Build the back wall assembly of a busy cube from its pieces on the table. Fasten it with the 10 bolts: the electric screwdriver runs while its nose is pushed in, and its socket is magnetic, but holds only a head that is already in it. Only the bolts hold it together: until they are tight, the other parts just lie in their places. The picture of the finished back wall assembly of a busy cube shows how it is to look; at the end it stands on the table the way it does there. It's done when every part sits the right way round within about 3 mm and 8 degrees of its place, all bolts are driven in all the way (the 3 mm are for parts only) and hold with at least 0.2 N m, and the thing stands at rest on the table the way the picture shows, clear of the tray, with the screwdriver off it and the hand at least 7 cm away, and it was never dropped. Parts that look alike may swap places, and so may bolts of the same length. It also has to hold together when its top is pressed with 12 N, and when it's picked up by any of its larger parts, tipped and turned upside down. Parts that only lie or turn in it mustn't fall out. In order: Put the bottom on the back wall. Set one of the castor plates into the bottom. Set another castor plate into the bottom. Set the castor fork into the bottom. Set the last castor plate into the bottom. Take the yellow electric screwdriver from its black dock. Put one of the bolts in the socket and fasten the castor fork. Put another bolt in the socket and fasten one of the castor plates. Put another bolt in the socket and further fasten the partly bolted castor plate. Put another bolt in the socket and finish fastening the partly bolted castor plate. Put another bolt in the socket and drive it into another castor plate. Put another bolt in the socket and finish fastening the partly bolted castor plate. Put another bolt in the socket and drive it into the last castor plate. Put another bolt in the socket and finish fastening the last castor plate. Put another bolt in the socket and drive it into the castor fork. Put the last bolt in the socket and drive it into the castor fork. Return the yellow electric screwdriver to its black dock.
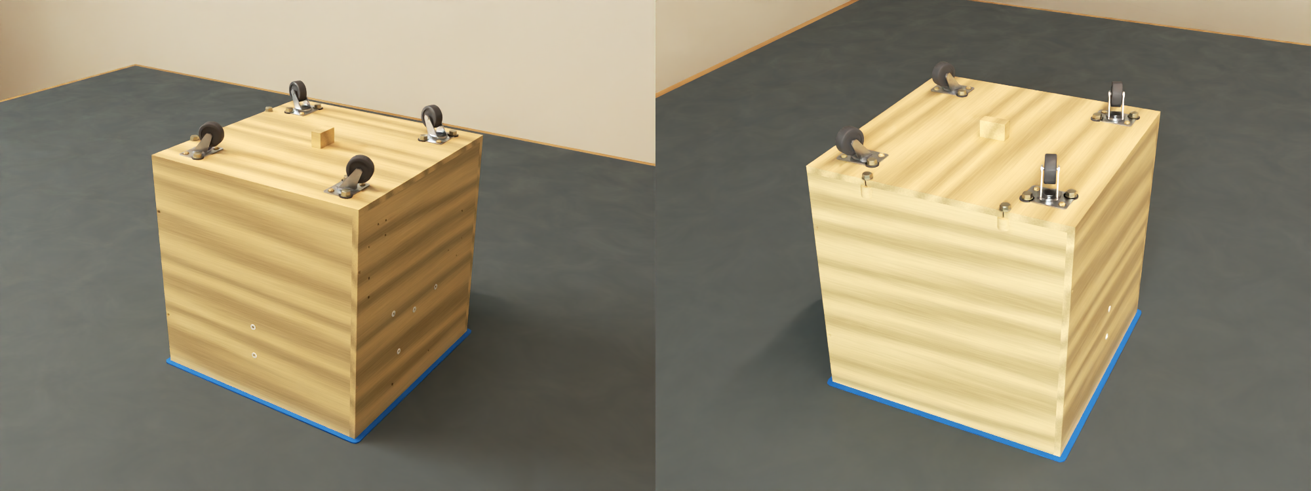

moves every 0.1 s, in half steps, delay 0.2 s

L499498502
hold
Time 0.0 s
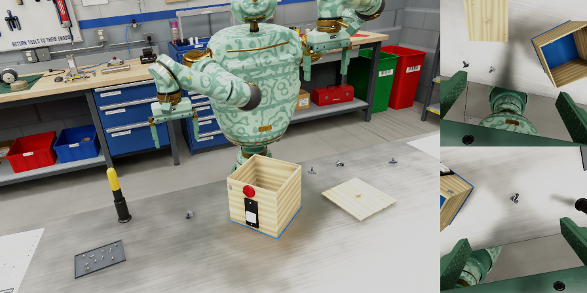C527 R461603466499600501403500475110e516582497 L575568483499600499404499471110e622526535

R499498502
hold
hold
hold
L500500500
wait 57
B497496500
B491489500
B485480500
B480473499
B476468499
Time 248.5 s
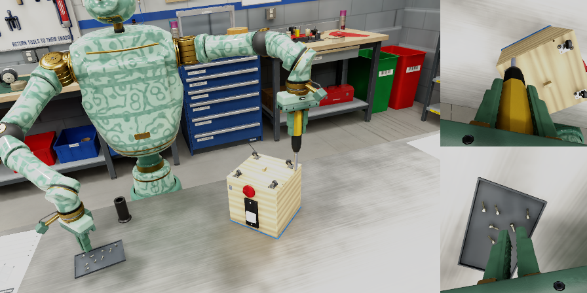C527 R383670429501600501418500557009e328589471 L551603465499600499404498471028e536548536

Le502534501
hold
hold
hold
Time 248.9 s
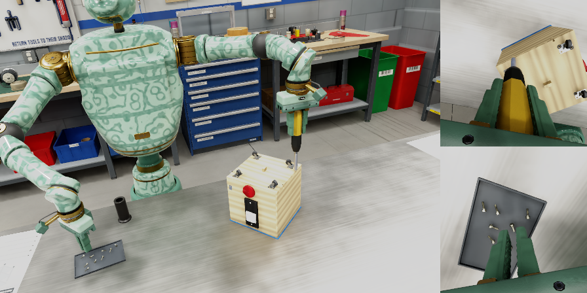C527 R383670429501600501418500557009e328589471 L551603464499600500404499472028e536551536

hold
hold
hold
L499508502
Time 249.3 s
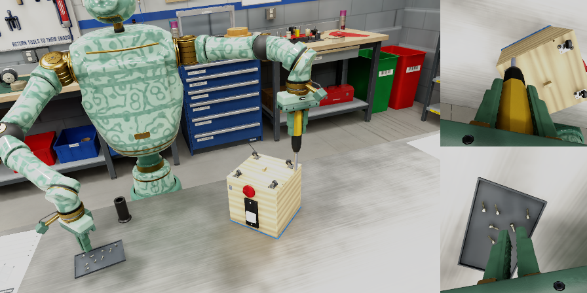C527 R383670429501600501418500557009e328589471 L551604465498600499404498472028e537552536

hold
hold
hold
L499510502
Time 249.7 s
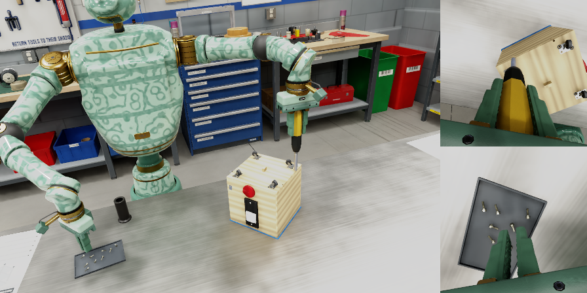C527 R383670429501600501418500557009e328589471 L551604465499600499404498472028e537552536

hold
hold
hold
hold
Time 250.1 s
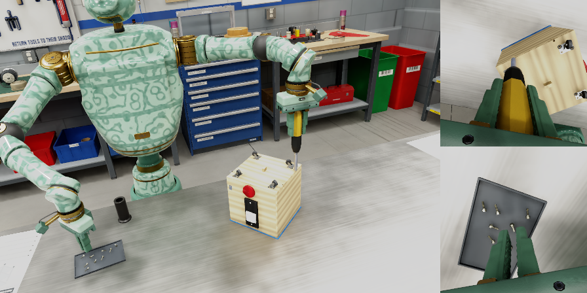C527 R383670429501600501418500557009e328589471 L551604465499600499404498472028e537552536

hold
hold
hold
L502510501
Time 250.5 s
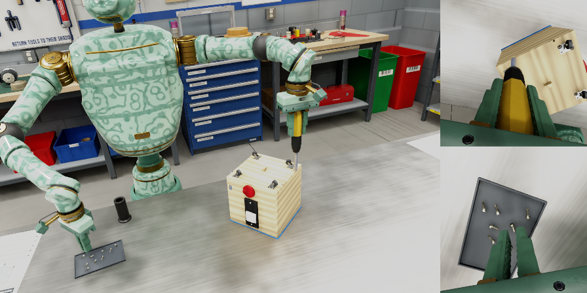C527 R383670429501600501418500557009e328589471 L551604465499600499404498472028e537552536

hold
L499508502
hold
hold
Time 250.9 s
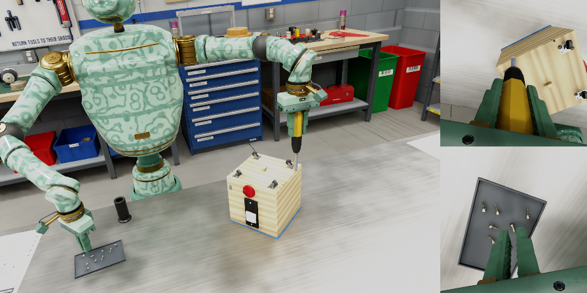C527 R383670429501600501418500557009e328589471 L551604465498600499404498472028e537552536

hold
R501504503
R503508505500498500500
R506514508
